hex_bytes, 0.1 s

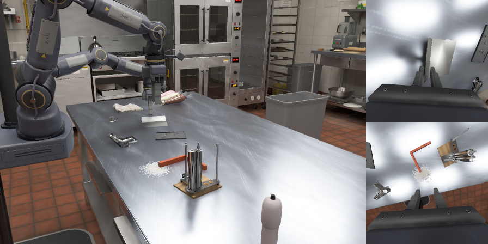R -93 253 1083, 0 100 -1, 28 -1 -96, 34. L -182 483 1736, 6 93 -35, 17 -36 -92, 17. Base. Camera 529, 0 30 96, 100 0 0

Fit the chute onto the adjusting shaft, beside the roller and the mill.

800800800800800800B12800800800800800800D8F800800800
